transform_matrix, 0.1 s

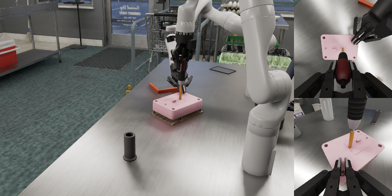R 401 -74 88, -36 77 -52, 91 42 0, 8. L 390 5 229, 3 -2 -100, -51 -86 0, 29. Camera 152 1186 579, 29 -87 -39, -95 -32 0
right matrix: -0.222 0.908 -0.356 0.401 0.473 0.420 0.775 -0.074 0.852 0.004 -0.523 0.088; gripper: 0.008
left matrix: 0.860 -0.509 0.027 0.390 -0.509 -0.861 -0.020 0.005 0.034 0.003 -0.999 0.229; gripper: 0.029

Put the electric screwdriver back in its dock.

right matrix: -0.223 0.908 -0.354 0.401 0.478 0.418 0.773 -0.074 0.850 0.003 -0.527 0.086; gripper: 0.009
left matrix: 0.860 -0.509 0.024 0.389 -0.509 -0.861 -0.018 0.006 0.030 0.004 -1.000 0.223; gripper: 0.000
